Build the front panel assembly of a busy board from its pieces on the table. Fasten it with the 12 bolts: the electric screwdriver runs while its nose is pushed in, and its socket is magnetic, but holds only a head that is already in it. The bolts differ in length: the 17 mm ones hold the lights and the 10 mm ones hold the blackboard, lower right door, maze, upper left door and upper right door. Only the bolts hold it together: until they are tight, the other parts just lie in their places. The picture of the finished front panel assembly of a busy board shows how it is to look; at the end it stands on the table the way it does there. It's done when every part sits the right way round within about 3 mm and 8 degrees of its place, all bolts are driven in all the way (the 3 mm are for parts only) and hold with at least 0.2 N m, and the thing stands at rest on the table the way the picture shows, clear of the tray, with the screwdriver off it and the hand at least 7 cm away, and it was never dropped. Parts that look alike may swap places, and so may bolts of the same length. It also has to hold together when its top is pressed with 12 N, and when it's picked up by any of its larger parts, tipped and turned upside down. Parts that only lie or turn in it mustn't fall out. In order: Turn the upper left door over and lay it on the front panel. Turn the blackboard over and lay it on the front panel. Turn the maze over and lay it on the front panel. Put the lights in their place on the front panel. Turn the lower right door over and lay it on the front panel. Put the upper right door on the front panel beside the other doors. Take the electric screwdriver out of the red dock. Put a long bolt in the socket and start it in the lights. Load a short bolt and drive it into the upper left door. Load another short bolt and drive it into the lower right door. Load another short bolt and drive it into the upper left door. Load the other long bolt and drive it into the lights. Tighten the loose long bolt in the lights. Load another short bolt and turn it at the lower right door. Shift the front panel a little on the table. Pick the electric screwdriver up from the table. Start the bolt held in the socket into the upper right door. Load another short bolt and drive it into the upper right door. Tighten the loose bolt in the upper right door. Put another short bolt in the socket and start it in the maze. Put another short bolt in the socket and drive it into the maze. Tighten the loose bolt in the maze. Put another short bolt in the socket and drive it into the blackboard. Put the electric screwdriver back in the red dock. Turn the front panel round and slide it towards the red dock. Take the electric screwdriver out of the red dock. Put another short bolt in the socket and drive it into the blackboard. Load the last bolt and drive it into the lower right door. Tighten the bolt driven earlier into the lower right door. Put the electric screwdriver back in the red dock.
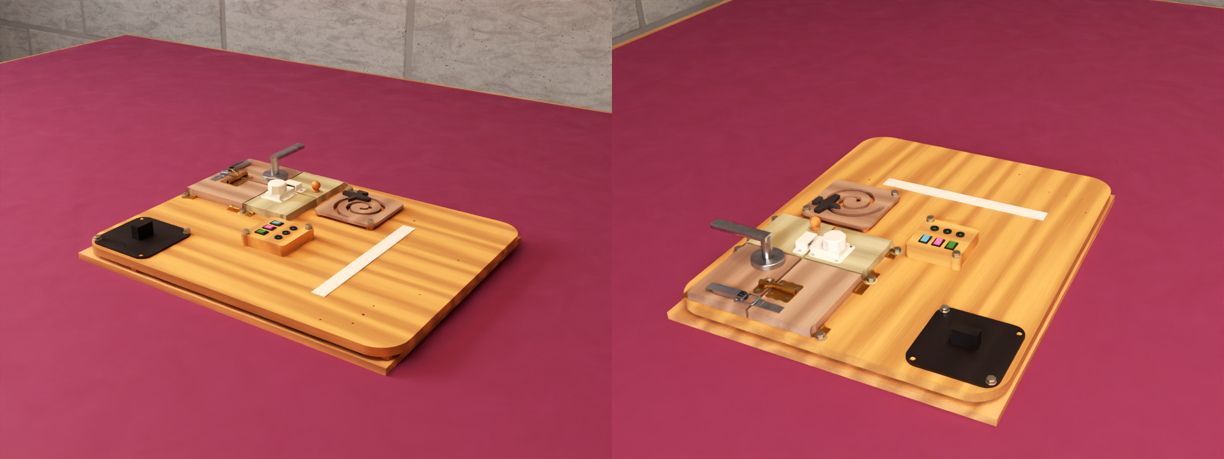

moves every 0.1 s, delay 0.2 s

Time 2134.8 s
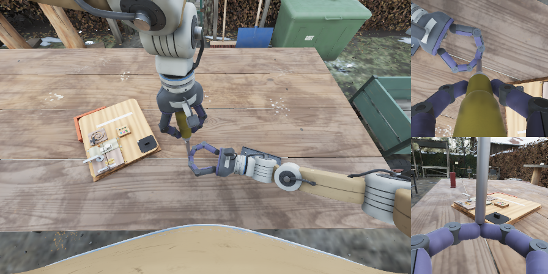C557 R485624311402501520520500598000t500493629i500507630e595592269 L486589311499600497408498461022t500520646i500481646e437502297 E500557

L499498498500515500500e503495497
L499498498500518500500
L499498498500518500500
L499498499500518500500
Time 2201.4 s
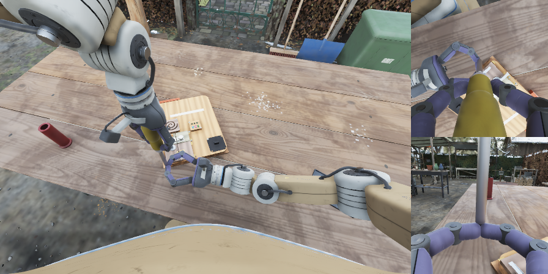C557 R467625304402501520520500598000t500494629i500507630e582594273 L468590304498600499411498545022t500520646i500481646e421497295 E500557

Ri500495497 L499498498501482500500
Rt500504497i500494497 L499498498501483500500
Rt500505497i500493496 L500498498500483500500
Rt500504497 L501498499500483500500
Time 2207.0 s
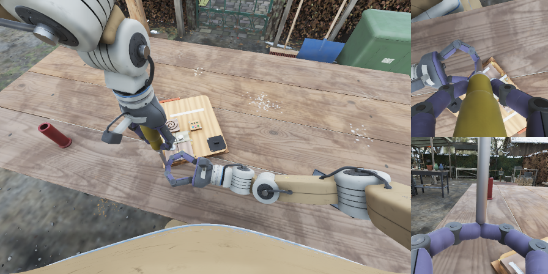C557 R467625304402501520520500598000t500494629i500506630e582594273 L468590304498600499410498544022t500520646i500481646e421497295 E500557

L500498499500517500500
L499498499500517500500
L499498498501517500500e502496498
L500498498501517500500
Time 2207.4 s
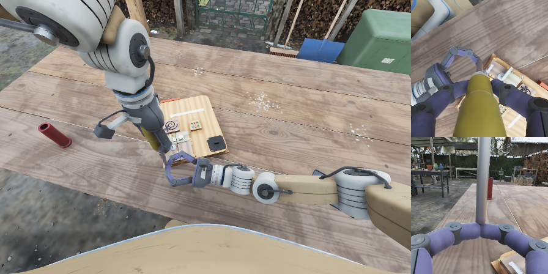C557 R467625304402501520520500598000t500494629i500506630e582594273 L468590304498600499423499564022t500520646i500481646e421497295 E500557

L500498498500506500500
L500498499500491500500
L500498499500483500500
L501498499500482500500
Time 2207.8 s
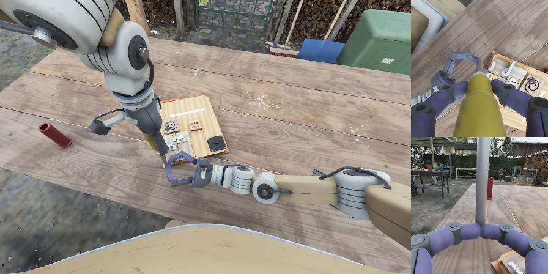C557 R467625304402501520520500598000t500494629i500506630e582594273 L468590304498600500435499576022t500520646i500481646e421496294 E500557

L501498499500482500500
Rt500504497 L500498499500482500500
L500498499500482500500
L500498499500483500500e501501500
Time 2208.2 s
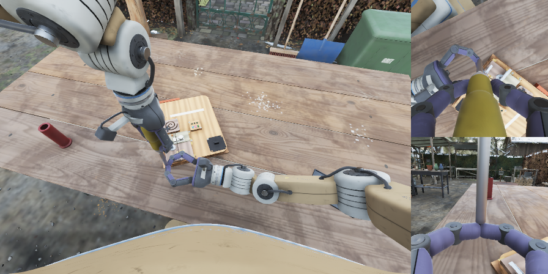C557 R467625304402501520520500598000t500494629i500506630e582594273 L468590304498600499419498559022t500520646i500481646e421497295 E500557

L500498499500482500500
L500498499500482500500
L500498499500483500500
L499498499500482500500
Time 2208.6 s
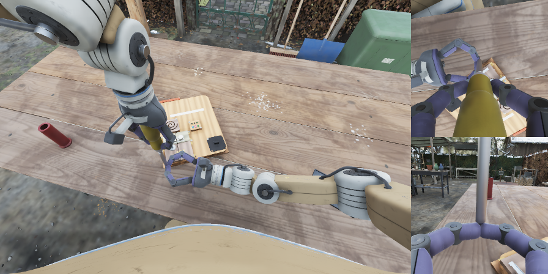C557 R467625304402501520520500598000t500495629i500506630e582594273 L468590304498600499406498535022t500520646i500481646e421497295 E500557

L499498498500482500500
L500498498500482500500
L501498498501483500500
L501499499501482500500e501500500
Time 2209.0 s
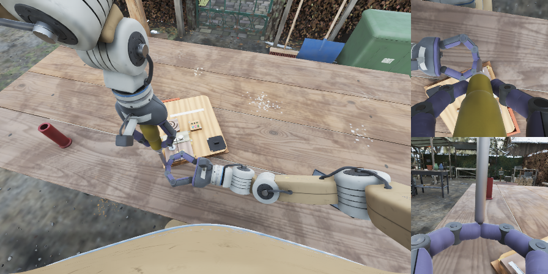C557 R467625304402501520520500598000t500494629i500506630e582594273 L468590304498600498400498509022t500520646i500481646e420499296 E500557

L500499499500482500500
L500498499500483500500
L500498499500483500500
L500498500500482500500
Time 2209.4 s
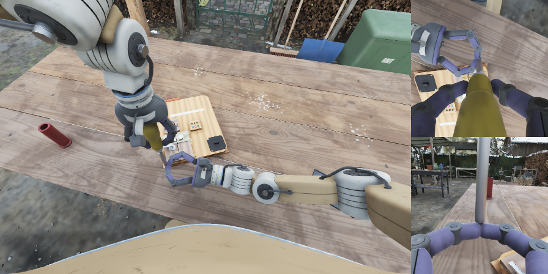C557 R467625304402501520520500598000t500495629i500506630e582594273 L468590303499600498402498479022t500520646i500481646e420499296 E500557

L500498499500488500500
hold
hold
L500497499
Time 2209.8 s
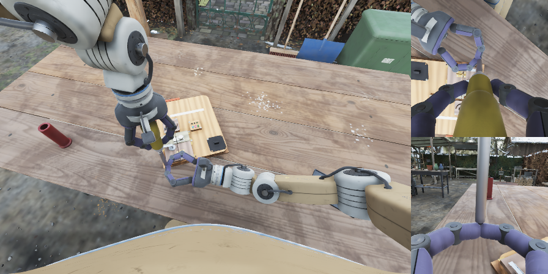C557 R467625304402501520520500598000t500495629i500506630e582594273 L468590304499600498409498459022t500520646i500481646e419500297 E500557

hold
L500497499
hold
hold
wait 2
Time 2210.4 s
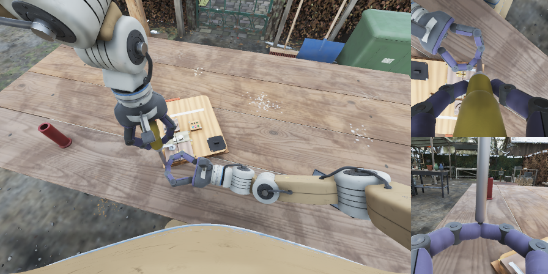C557 R467625304402501520520500598000t500495629i500506630e582594273 L468589304499600498408498460022t500520646i500481646e419500296 E500557

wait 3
L500497499
L500496499
L500494499500502500500
L500494499500507500500
L501495500500513500500
L501496501500520500500
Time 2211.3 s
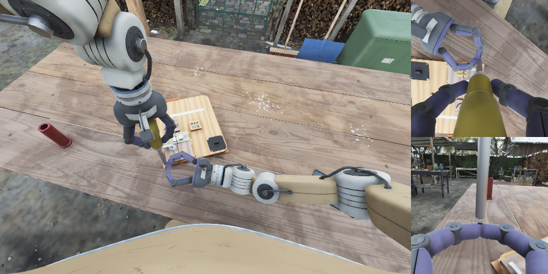C557 R467625304402501520520500598000t500495629i500506630e582594273 L468588304499600498408498462022t500520646i500481646e419499296 E500557

L501497502500525500500
L501498502500527500500e505495498
L501499502500526500500
L500499501501521500500
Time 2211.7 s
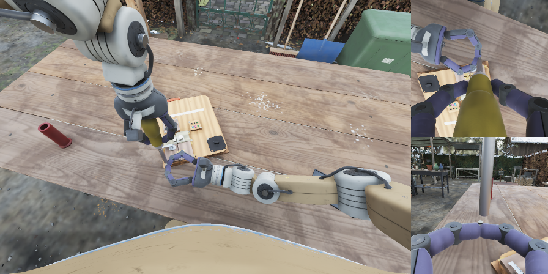C557 R467625304402501520520500598000t500495629i500506630e582594273 L469587305499600498400498493022t500520646i500481646e419498296 E500557

L500499500500513500500
L500499499500507500500
hold
hold
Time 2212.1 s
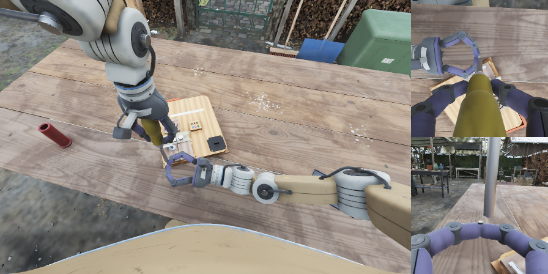C557 R467625304402501520520500598000t500495629i500506630e582594273 L469588306498600498402498518022t500520646i500481646e421497295 E500557

L500498499
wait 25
Ri500497499
hold
hold
hold
L500499498500496500500
L500500496500489500500
L499501495500485500500
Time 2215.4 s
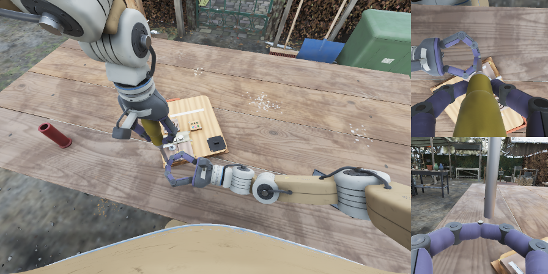C557 R467625304402501520520500598000t500495629i500506630e582594273 L469588306498600498402499520022t500520646i500481646e421497295 E500557

L499500494500484500500
L499500495500484500500
L499500497500484500500
L500499499500484500500e500501500
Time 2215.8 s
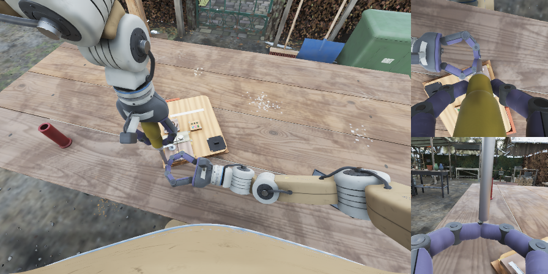C557 R467625304402501520520500598000t500495629i500506630e582594273 L469589304498600498400498501022t500520646i500481646e420499296 E500557

L500499499500483500500
L500499499500483500500
L501498498500484500500
L501498498500488500500
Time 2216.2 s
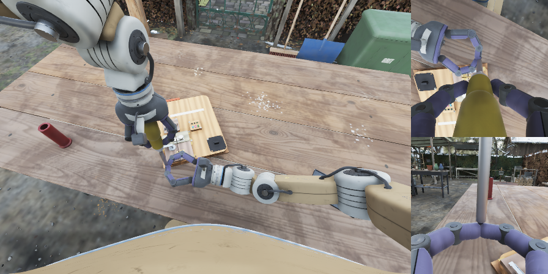C557 R467625304402501520520500598000t500495629i500506630e582594273 L468589304499600497403498476022t500520646i500481646e420499296 E500557

L500498498
L499498498
hold
L499498499
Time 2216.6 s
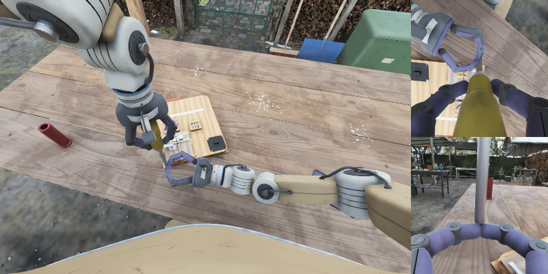C557 R467625304402501520520500598000t500495629i500506630e582594273 L469590304499600497408498460022t500520646i500481646e419500297 E500557

L500498500
hold
L501499500
L501499499
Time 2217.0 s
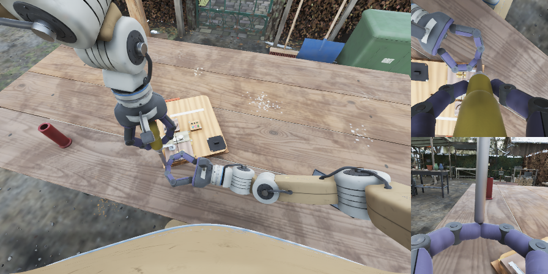C557 R467625304402501520520500598000t500495629i500506630e582594273 L468590304499600497408498460022t500520646i500481646e419500297 E500557

hold
L500498497
hold
hold
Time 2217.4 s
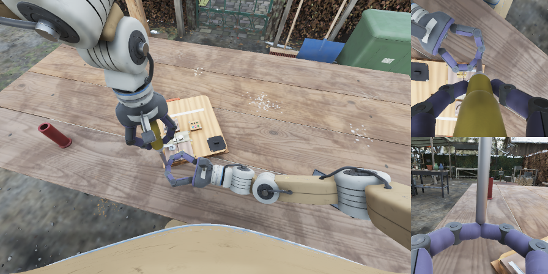C557 R467625304402501520520500598000t500495629i500506630e582594273 L468590304499600497408498461022t500520646i500481646e419500297 E500557

L500499499
hold
hold
L500498499500504500500
L499498499500511500500
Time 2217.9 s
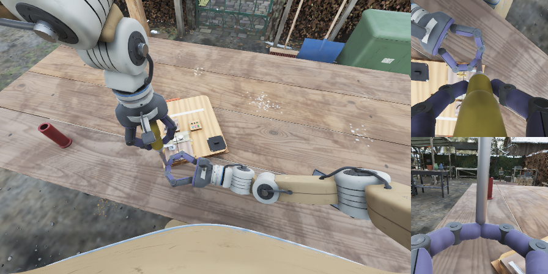C557 R467625304402501520520500598000t500495629i500506630e582594273 L468590304499600497408498461022t500520646i500481646e419500297 E500557

L499498498500516501500
L500498498500518501500
L500498499500518500500
L500499499500517500500e502496498
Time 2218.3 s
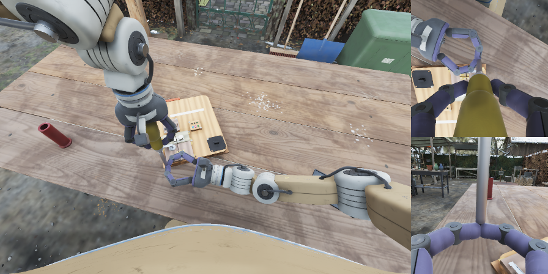C557 R467625304402501520520500598000t500495629i500506630e582594273 L468590304498600497403498477022t500520646i500481646e419500296 E500557

L499499499500518500500
L500498498500518500500
L500498498500517500500
L500498499500518500500
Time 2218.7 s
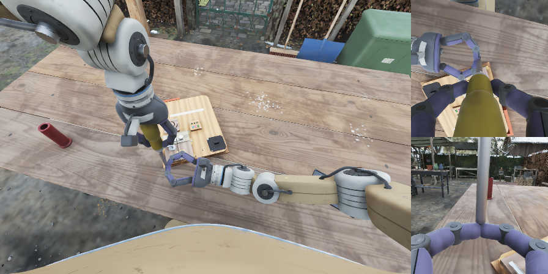C557 R467625304402501520520500598000t500495629i500506630e582594273 L468590304498600498400498504022t500520646i500481646e420499296 E500557

L500498499500518500500
L500498499500518500500
L500499499500517500500
L500499499500518500500
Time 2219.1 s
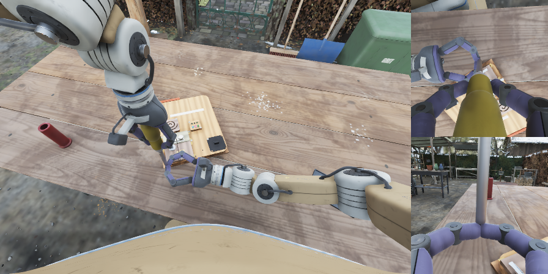C557 R467625304402501520520500598000t500495629i500506630e582594273 L468590304498600498404499527022t500520646i500481646e420498295 E500557

L500498499500518500500
L500497499501517500500e503495497
L500498499501518500500
L499498499500518500500
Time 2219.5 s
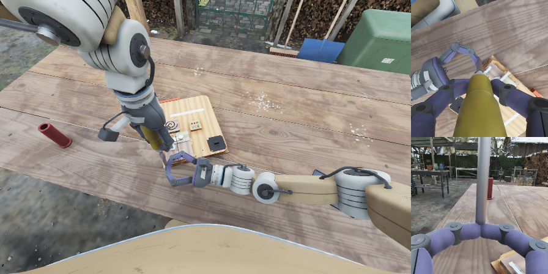C557 R467625304402501520520500598000t500495629i500506630e582594273 L468590304498600498414499552022t500520646i500481646e421497295 E500557

L499498499500517500500
L500497499500517500500
L500497498
L500498498501496500500
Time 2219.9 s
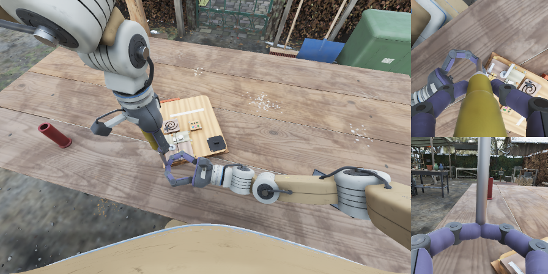C557 R467625304402501520520500598000t500495629i500506630e582594273 L468590304498600499431499572022t500520646i500481646e421496294 E500557

L501498499501486500500
L501498499500482500500
Ri500496499 L501498499500482500500
L500498499500482500500
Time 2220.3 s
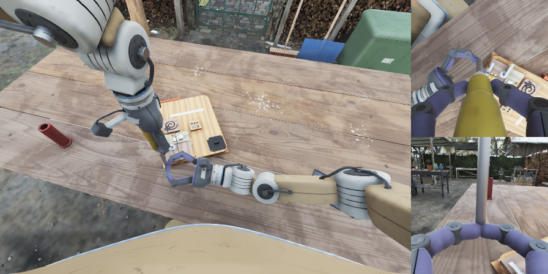C557 R467625304402501520520500598000t500495629i500506630e582594273 L468590304498600500428499569022t500520646i500481646e421496294 E500557

L500498499500482500500e501500500
L500498499500482500500
L500497499500482500500
L500498499500483500500
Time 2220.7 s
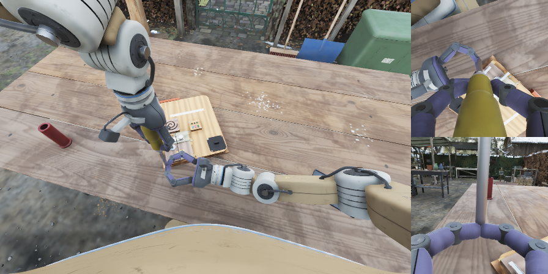C557 R467625304402501520520500598000t500494630i500506631e582594273 L468590304498600499413499550022t500520646i500481646e421497295 E500557

L500498499501483500500
L500498498501483500500
L500498498500482500500
L499498499500482500500
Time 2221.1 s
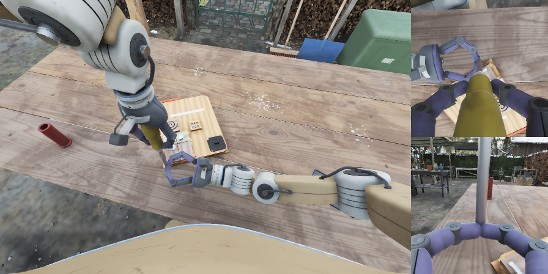C557 R467625304402501520520500598000t500494630i500506631e582594273 L468590304498600498403498525022t500520646i500481646e421498295 E500557

L500498499500482500500
Ri500496498 L500498498500483500500
L500498498500482500500
L500498499500482500500e501500500
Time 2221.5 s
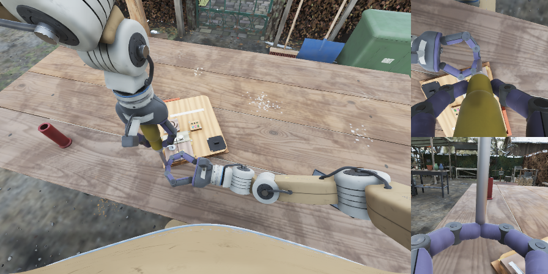C557 R467625304402501520520500598000t500494630i500506631e582594273 L468590304498600498400498495022t500520646i500481646e420499296 E500557

L501498500500482500500
L501498499500483500500
L500498499500487500500
hold
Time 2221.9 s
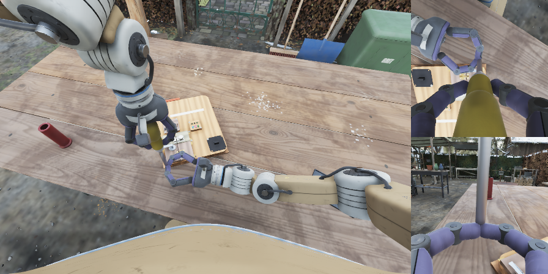C557 R467625304402501520520500598000t500494630i500506631e582594273 L468590304499600498404498472022t500520646i500481646e419500296 E500557

L500498499500498500500
L500497498
hold
L500496499
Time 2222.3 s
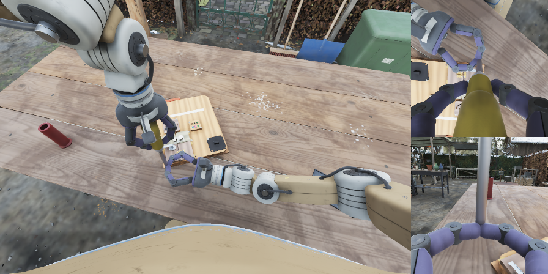C557 R467625304402501520520500598000t500494630i500506631e582594273 L468590304499600497408498460022t500520646i500481646e419500297 E500557

hold
hold
Ri500497499
hold
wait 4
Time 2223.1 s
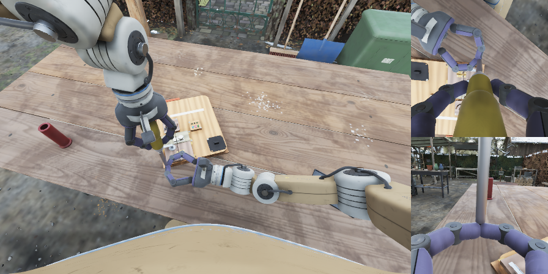C557 R467625304402501520520500598000t500494630i500506631e582594273 L468590304499600497408498460022t500520646i500481646e419500297 E500557

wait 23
Rt500502498i500498499
Rt500499500i500501500
Rt500497500i500503500
R500498499t500495500i500505500
Rt500493500i500507500
R501498499t500494500
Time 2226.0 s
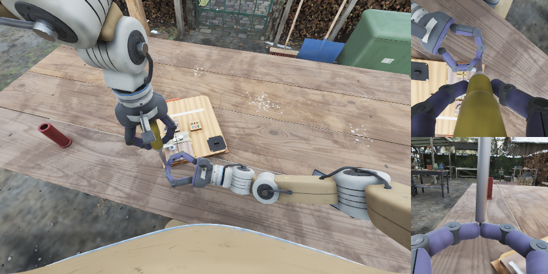C557 R467625304402501520520500598000t500493630i500507631e582594273 L468590304499600497408498460022t500520646i500481646e419500296 E500557

R506499499502500499500 L500496500
R514499498505499498500 L500494501500502500500
R521498498512498495500 L498495508500506500500
R526499500520496490500e523480515 L497500517500511500500
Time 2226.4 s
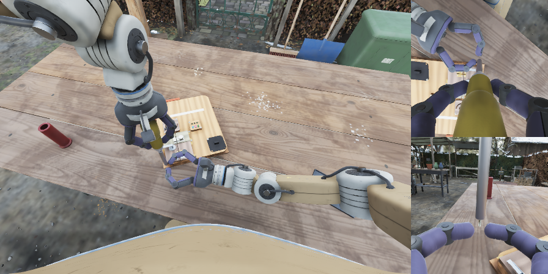C557 R469625304402502520520498598011t500486630i500513631e584594273 L468589304499600497408498461022t500520646i500481646e419500296 E500557

R525499503527494486500 L495506528501518500500
R524499506534492484500 L493511537501525500500
R523499506536489483500 L492513540501527500500
R523499506537488482500 L492513539501526501500e515508505
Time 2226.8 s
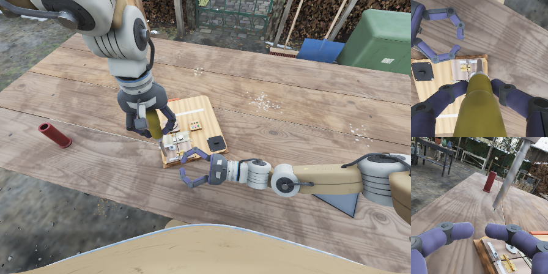C557 R480625304402512516510463593012t500486630i500514631e593587278 L467591314499600497402498481022t500520646i500481646e419501297 E500557

R522499506537487483500 L493510532501521501500
R522499506535485484500e509466518 L496506520501514500500
R522499506535483484500 L498502511501508500500
R522499506535482484500
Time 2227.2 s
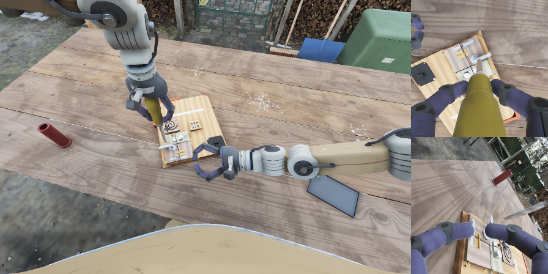C557 R490626307405530510481422559012t500486630i500514631e600573285 L464596329498600498401498515022t500520646i500481646e424504299 E500557

R521499506533481485500e502467513 L499498499
R522499506533479486500
R522500506533477486500e502473508
R521500505532476486500
